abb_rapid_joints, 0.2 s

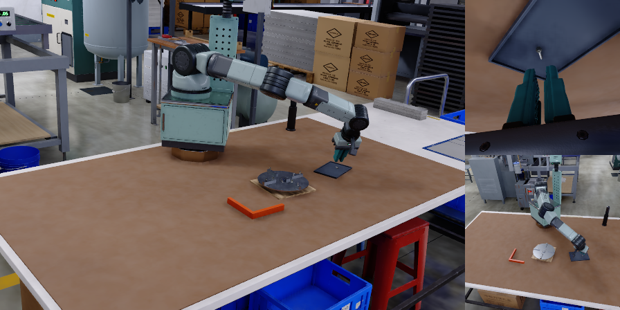R joints -57 92 63 50 -43 73 -104, 26 569 49, -46 -14 -88, 30 -95 0, 11. Camera 1976 261 739, -94 -5 -35, -8 99 7
MoveAbsJ [-57.3,91.7,63.2,49.7,-42.9,72.9,-103.5], vmax, fine, tool0;
g_MoveTo 11.2;

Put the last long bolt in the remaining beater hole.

MoveAbsJ [-58.2,94.8,65.1,43.4,-40.2,77.0,-108.0], vmax, fine, tool0;
